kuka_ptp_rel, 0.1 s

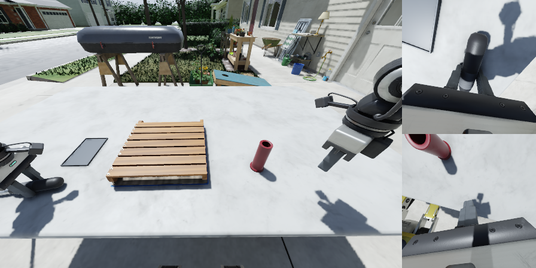R joints 128 76 -119 125 -78 92 15, 337 -311 127, 0 0 -100, 53 -85 0, 0. L joints 22 95 -36 99 -89 76 -72, 341 508 16, 0 1 -100, -98 -19 -1, 34. Torso joints 282. Base. Head 0 40. Camera 125 0 405, 77 0 -64, 0 -100 0

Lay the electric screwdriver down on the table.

R: PTP_REL {A1 -0.02, A2 0.05, A3 -0.01, A4 0.00, A5 -0.02, A6 -0.01, A7 -0.05}
R: GRIP(40.0)
L: PTP_REL {A1 -0.04, A2 0.09, A3 -0.11, A4 0.00, A5 0.15, A6 -0.27, A7 -0.07}
L: GRIP(55.6)
